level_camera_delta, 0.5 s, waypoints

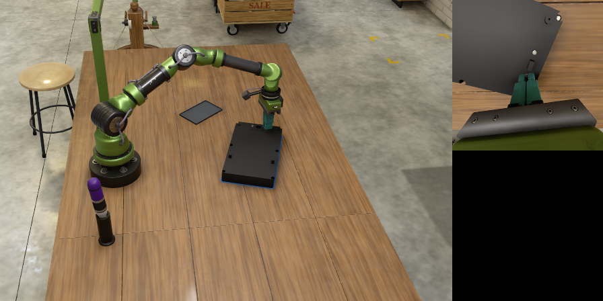R 184 1087 1575, 0 100 0, -31 0 95, 6. Camera 1902, 2 61 79, 100 -3 0

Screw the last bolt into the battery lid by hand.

R499502491500608500494
